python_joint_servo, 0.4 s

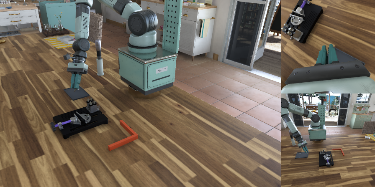R joints 71 61 37 132 -55 -6 148, 360 -135 77, 43 42 -80, 61 -79 -8, 11. Camera 705 935 613, -51 -71 -47, -81 58 1
arm.servo_j([1.231, 1.061, 0.644, 2.296, -0.955, -0.112, 2.589])
arm.gripper.move(0.011)

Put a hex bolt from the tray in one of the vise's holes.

arm.servo_j([0.941, 0.985, 0.651, 2.115, -0.923, 0.298, 2.593])
arm.gripper.move(0.000)
